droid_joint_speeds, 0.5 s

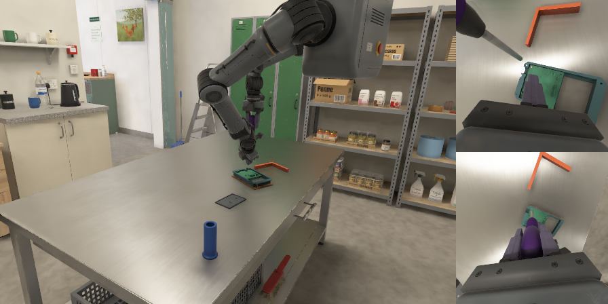R joints 87 27 -110 98 -69 -5 52, 458 -133 260, 0 0 -100, -95 -30 0, 34. L joints 57 16 -119 81 -2 -21 -151, 426 -78 91, 33 -58 -74, -88 10 -47, 0. Torso joints 595. Base. Camera -387 1042 561, 62 -73 -29, -76 -65 3

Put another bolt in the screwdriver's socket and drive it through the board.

[0.00, 0.00, 0.00, 0.00, 0.00, 0.00, 0.00, 0.74, 0.02, 0.03, 0.00, 0.06, -0.01, -0.02, 0.00, 1.00, 0.000, 0.000, 0.000, 0.000]
